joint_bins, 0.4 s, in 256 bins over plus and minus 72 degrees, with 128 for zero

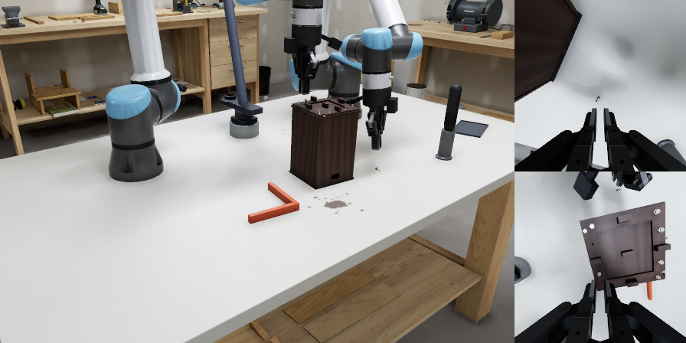R joints 36 -5 109 104 90 -34, 344 -53 250, 0 0 -100, 94 -34 0, 11. L joints 23 10 123 138 94 -134, 457 125 86, 11 3 -99, -40 92 -2, 10. Camera 1212 -871 544, -72 55 -42, 61 79 0

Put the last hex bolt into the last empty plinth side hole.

128 128 128 128 128 128 33 130 128 137 150 132 96 30
